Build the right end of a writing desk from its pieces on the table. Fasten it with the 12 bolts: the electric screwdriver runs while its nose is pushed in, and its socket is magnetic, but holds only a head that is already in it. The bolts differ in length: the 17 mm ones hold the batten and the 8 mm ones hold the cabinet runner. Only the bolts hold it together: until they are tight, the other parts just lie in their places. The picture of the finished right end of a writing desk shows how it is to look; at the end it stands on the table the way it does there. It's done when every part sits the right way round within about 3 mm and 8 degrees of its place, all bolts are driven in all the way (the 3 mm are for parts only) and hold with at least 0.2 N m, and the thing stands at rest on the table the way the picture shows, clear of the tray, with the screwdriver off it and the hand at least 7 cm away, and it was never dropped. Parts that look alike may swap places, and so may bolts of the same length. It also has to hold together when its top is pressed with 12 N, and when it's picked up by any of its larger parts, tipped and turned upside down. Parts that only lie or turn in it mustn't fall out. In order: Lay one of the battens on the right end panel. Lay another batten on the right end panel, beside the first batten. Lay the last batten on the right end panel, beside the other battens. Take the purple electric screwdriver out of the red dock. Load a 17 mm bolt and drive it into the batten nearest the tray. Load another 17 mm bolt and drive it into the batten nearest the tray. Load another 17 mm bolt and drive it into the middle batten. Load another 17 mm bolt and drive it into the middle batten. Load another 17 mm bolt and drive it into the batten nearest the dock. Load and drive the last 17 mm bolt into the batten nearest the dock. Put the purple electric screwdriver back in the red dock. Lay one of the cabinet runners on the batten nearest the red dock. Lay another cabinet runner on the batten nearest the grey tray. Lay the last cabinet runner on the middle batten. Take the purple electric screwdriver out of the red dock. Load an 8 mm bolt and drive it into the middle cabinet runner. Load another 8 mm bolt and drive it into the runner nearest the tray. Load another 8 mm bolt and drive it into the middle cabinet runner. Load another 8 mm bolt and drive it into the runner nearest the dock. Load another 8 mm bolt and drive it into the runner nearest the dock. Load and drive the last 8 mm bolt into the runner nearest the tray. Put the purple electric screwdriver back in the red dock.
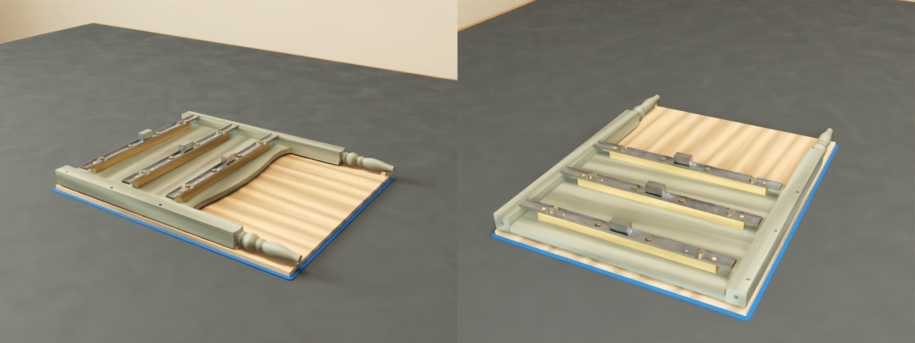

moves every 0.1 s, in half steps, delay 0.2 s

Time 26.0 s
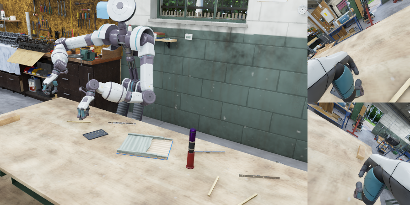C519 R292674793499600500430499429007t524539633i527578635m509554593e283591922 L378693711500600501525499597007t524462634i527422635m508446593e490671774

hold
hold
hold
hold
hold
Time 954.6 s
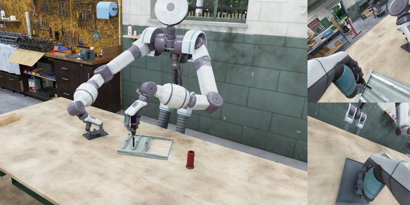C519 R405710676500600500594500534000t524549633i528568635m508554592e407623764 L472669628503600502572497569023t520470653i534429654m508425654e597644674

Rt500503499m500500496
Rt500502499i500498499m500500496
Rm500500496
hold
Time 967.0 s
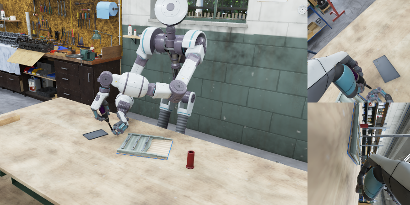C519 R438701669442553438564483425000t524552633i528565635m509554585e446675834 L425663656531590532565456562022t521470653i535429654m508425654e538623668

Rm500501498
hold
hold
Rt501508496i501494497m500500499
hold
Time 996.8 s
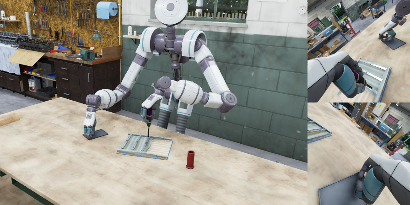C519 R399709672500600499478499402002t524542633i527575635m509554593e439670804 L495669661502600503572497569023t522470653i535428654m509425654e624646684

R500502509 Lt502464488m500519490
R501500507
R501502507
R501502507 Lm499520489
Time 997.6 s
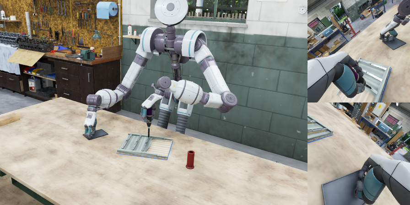C519 R399710675500600499478499402003t524542633i527575635m509554593e439671807 L495669661502600503572497569022t522469653i536428654m505426653e624646684

R501502507 Lm499521489
R500502509 Li497510497
R502502510
Ri500500501 Li497510496m501519490
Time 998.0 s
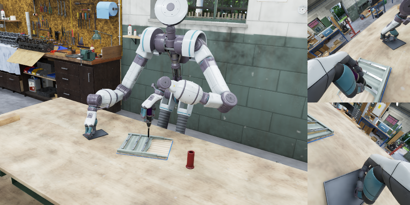C519 R400709676500600499478499402003t524542633i527575635m509555593e439671808 L495669661502600503572496569022t521469653i536428654m507425653e624646684

Li497511496m502518491
hold
Lm501519490
Lm500521489
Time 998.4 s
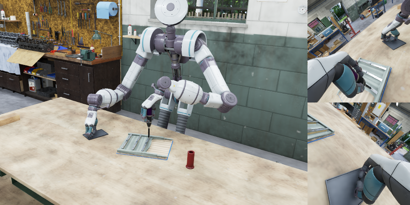C519 R400709677500600499478499402003t524542633i527575636m509555593e439671809 L495669661502600503572497569022t521469653i536428654m507425653e624646684

Re481490509
R500496500
R499488502 Li496510496m498522488
R500488500
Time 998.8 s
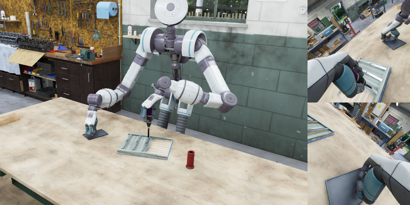C519 R400709677500600499478499402003t524542633i527575636m509554593e438671810 L495669661502600503572497569022t521469653i536428654m509424654e624646684

R500492500i500500499
hold
hold
Li497511496
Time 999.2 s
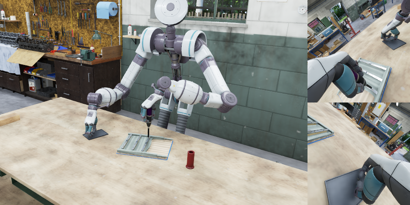C519 R400707677500600500478500402003t524542633i527575635m509555593e436670810 L495669661502600503572497569023t521469653i536428654m510424654e624646684

Lt503465488
hold
Rt500501500i500499500 Li496510496m497523488
R499500502500504500500
R497500503500512500500t500503499i500497499m500500498 Lm499522489
R492498507500522500500t501505498i501495498m500499496 Li497512496m503517492
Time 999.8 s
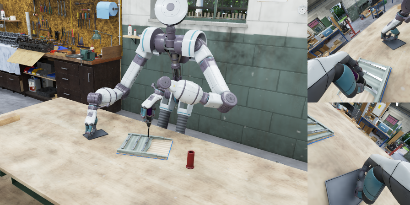C519 R400707677500600500478500402002t524542633i527575635m509554593e437670810 L495669661502600503572497569022t521469653i535428654m506425653e624646684

R489498510500530500500 Li497513496
R486496511502540501500t501504499m500500496 Lm499521489
R484496510502546501500t499498502i499502502m500500503
R483496512502550501500t499497502i499503502m500500503 Lm500520490
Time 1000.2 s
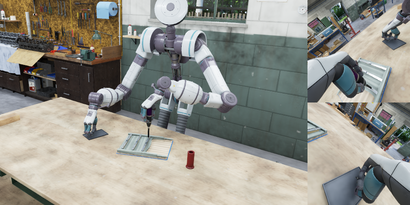C519 R398707679501600499461500408000t525546631i528570633m509554589e442673810 L495669661502600503572497569022t521469653i535428655m508425654e624646684

R483498514502550501500m500500503 Li497513495
R483496512501544503500m500501502 Lt501465488
R486496511501538503500e519506487
R490498508501528503500e498498495
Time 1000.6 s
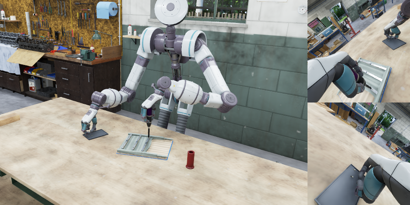C519 R394706681501600500431501427000t524544633i527573635m509554591e451676805 L495669661502600503572496569022t521469653i535428655m507425654e624646684

R493500506501518503500e488496501
R497500503501510503500
hold
R501498498
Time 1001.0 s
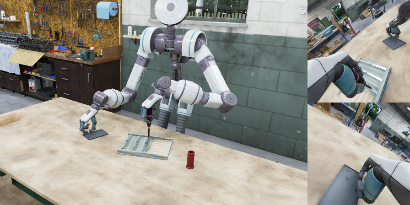C519 R392706683500600500419500441000t524544633i527573635m509555593e451676805 L495669661502600503572497569022t521469653i535428654m508425654e624646684

hold
hold
hold
hold
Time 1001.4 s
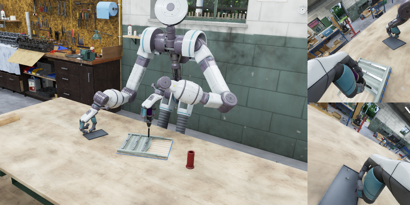C519 R392706683500600500419500442000t524544633i527573635m509555593e451676805 L495669661502600503572497569022t521469653i535428655m508425654e624646684

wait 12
R503500499500496500500
R504500495500488500500
R508500493500480500500
R511502490500472500500
R515502487501466498500
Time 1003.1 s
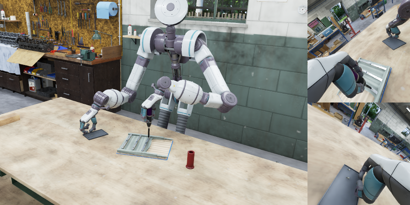C519 R393706682499600500422500437000t524544633i527573635m509555593e449676806 L495669661502600503572497569022t521469653i535428655m508425654e624646684

R514502484499462497500
R516502483498462499500
R516502485498462499500 Lt501465488
R516502485499462497500
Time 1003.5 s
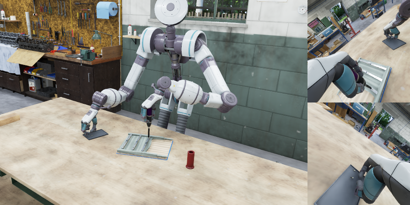C519 R395706680500600501438500422000t524544633i527573635m509555593e444674808 L495669661502600503572497569022t521469653i535428654m508425654e624646684

R513502486499464497500
R512506488499470497500
R508510493499480497500
R503510497498490499500
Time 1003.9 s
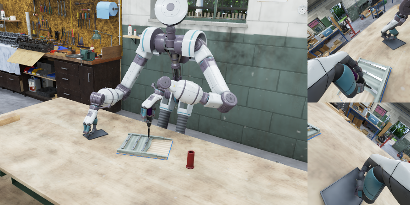C519 R399707676500600500464500407000t524544633i527573635m509555593e436670809 L495669661502600503572497569022t520469653i535428654m508425654e624646684

R503508499
R502508501
hold
hold
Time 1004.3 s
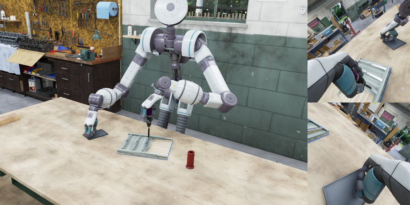C519 R400709675500600500470500405000t524544633i527573635m509555593e435669809 L495669661502600503572496569022t520469653i535428654m508425654e624646684

Li497513495
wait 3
R500502500t500501500
Rt500505500i500496500 Lt502465488
hold
Rt500505500i500496501
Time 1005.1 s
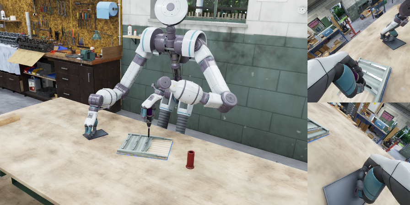C519 R400709675500600500470500405000t524544633i527573635m509555593e436669809 L495669661502600503572497569022t520469653i535428654m508425654e624646684

Rt500504500i500496501
Rt500499499i500500501
Rt500501499i500499499m500500499
Rt501504498i501496498m500499496
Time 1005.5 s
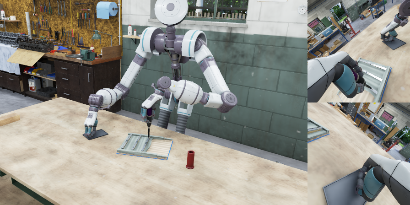C519 R400709675500600500470500405000t524550634i527568636m509555593e436669809 L495669661502600503572497569022t520469653i535428654m508425654e624646684

Rt501505498i501495498
Rt501505498m500500496
Rt500502499i500498499m500500496
Rm500500496e493494501
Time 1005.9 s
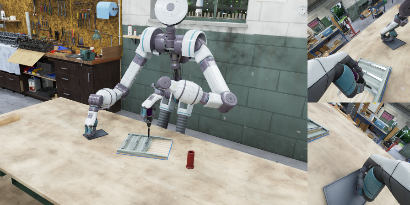C519 R400710675500600500470500405000t524551633i528566635m509554589e436669809 L495669661502600503572497569022t520469653i535428654m508425654e624646684

Rm500500496
R500498500m500500498
R500494500m500501500
R500490500m500500502
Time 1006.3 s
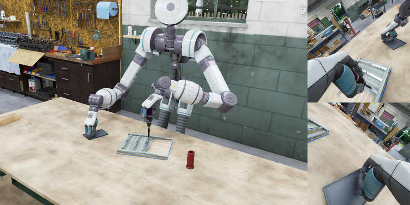C519 R400710675500600500470500405000t524551633i528566635m509554585e435669810 L495669661502600503572497569022t520469653i535428654m508425654e624646684

R498488499
R499492502
Li496513495
hold
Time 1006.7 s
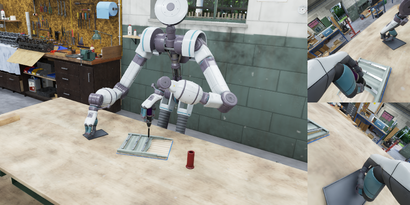C519 R400708675500600500470500405000t524551633i528566635m509554586e434668810 L495669661502600503572497569022t520469653i535428654m508425654e624646684

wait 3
R500498500
R503492499 L500494500
R507486499501498503500 L498488499t503465488
R514480498498494510500 L492474499
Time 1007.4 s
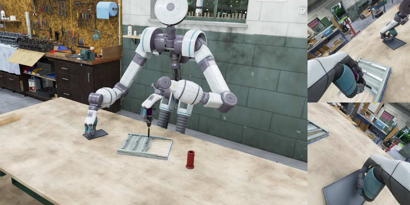C519 R400707675500600500470500405000t524551633i528566635m509554586e434668810 L495669661502600503572496569022t520469653i535428654m508425654e624646684

R523480497496490518500 L482460501501500498500
R534484498495484526500 L467446500504500495500
R541488497491478533500 L449436497505500494500
R546496496490474537500 L433432494506500492500
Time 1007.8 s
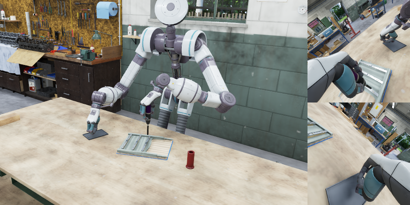C519 R404703674488599497477494403000t524551633i528566635m509554586e435669812 L492661661503600504572495569022t520469653i535428654m508425654e617645681

R551498494488472536500 L421434495509500489500
R553500493487468534500 L413442494512500488500
R555500494486466531500 L407452493511500490500
R556500497486464531500 L402464493509500489500
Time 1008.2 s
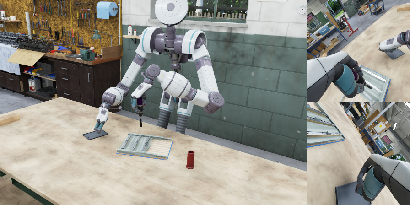C519 R412702673466593486497484401000t524551633i528566635m509554586e436670818 L479650660509599510571487569022t520469653i535428654m508425654e599644674

R556502497486464531500 L400476492510500487500
R553502495487466534500 L399490491512500488500i496514494
R551504494487468534500 L399504491511500490500
R548504495486468535500 L402520493509500489500
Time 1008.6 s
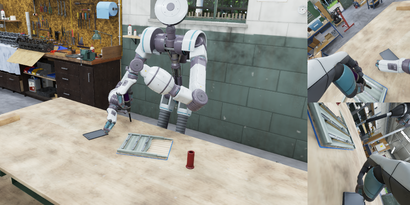C519 R425701671450579464530478407000t524551633i528566635m509554586e435670827 L455643658519596520569472567022t520469653i535428654m508425654e565637668

R546502496486468535500 L404534494509502491500
R543502497489472530500 L410548495509500491500e424474507
R534502498489478524500 L421556495508500493500e444458492
R523500497492484518500 L437554493504500495500e464450484
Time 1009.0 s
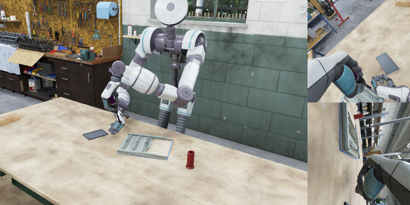C519 R434701669442561446555480419000t524551633i528566635m509554586e434669832 L435650657528592528567461563022t520469653i534428654m508425654e544631670

R514500498495490511500 L454548495503500499500e479456484
R507500499498494504500 L473538497t502465488e492474488
L490528498501498503500
Le506498496
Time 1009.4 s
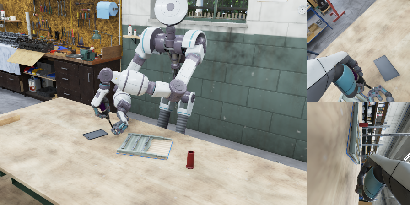C519 R438701669442553439563483425000t524551633i528566635m509554586e434669833 L425661656532590531565456562022t520469653i534428654m508425654e537622668

L501504498
L500498500
hold
L500498500
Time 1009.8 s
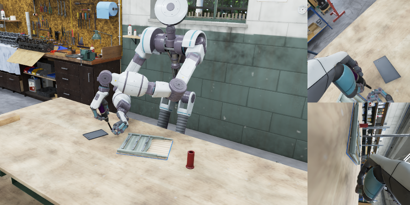C519 R438700668442553438564483425000t524551633i528566635m509554586e433668833 L424662655531590531565456562022t520469653i534428654m508425654e538621667

hold
hold
hold
hold
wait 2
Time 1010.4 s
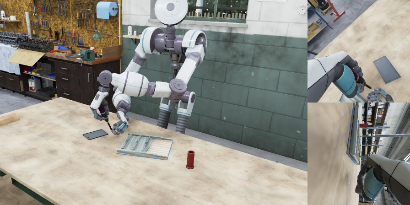C519 R438701669442553438564483425000t524551633i528566635m509554586e433668833 L424662656530590531565457562022t520469653i534428654m508425654e538622667

L503502503
L506508507
L510514511
L512518512m500520489
L510518511
L507516510
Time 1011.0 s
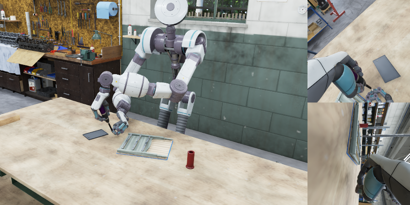C519 R438701669442553439564483425000t524551633i528566635m509554586e433668833 L426664657530590531565457562022t520469653i534428654m508425654e539623668

R501498503 L504510506
L503506503m498522489
L503504503
Lt504465488
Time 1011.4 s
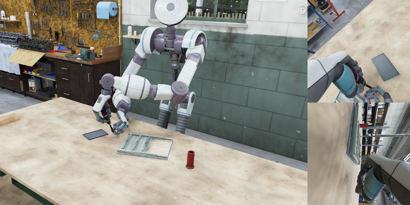C519 R438700669442553438564483425000t524551633i528566635m509554586e433668833 L427668659530590531565457562023t519469653i534428654m509424654e541626668

Lm500521489
L500500500
hold
Lm501520490
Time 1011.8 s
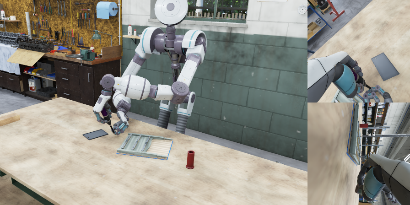C519 R438701669442553439564483425000t524551633i528566635m509554586e433668833 L428669659530590531565457562022t520469653i534428654m507425653e542626668

Li497515494
hold
L500500500m499521489
L500500500500502500500
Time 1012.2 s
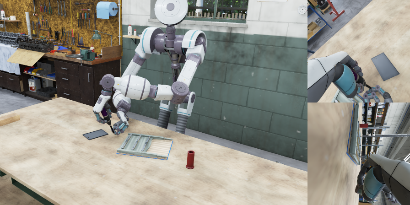C519 R438701669442553438564483425000t524551633i528566635m509554586e433668833 L428669659531590531565457562023t520469653i534428654m509424654e542626668

L500500500505514504500i497514495m498522489
L502500501509528509500
L504498500510534511500
Ri501497499 L505498502510534511500t504465488
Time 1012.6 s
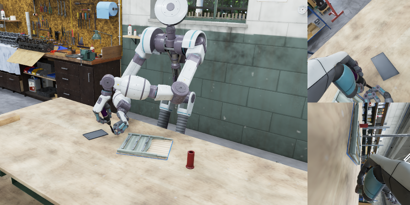C519 R438701669442553438564483425000t524551633i528566635m509554586e433668833 L427669659531590531568457559023t520469653i535428654m509424654e542626668

Rt501503498i501497498 L504498506512534512500
R500500500t501504498i501496498m500500499 L501498507512534512500
Rt501505498m500500498 L498500505512534512500
Ri500495498 L496500505511534509500
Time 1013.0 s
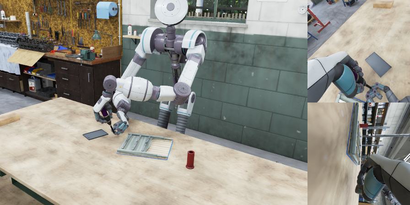C519 R438701669442553438564483425000t524550633i528566635m509554586e433668833 L428669660531590530585460533022t520469653i535428654m509424654e545628668

Rt501506497i501495497m500501498 L497500503513534510500
Rm500501498 L498500499513534510500t505465488
Rt500507496i501494496m500501498 L499500497513532510500
Rm500500498 L501500498512532512500
